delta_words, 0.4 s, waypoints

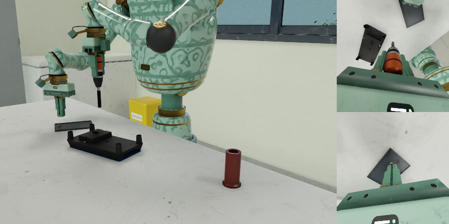R -420 331 1238, -1 100 0, -96 -1 29, 3. L -249 158 1161, 1 100 0, 32 0 95, 36. Base. Camera 395, 0 25 97, 100 0 0

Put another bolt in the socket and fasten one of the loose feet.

R right 1 up 58 cw 1 close 2 L right 16 up 8 away 32 tipaway 0 close 10
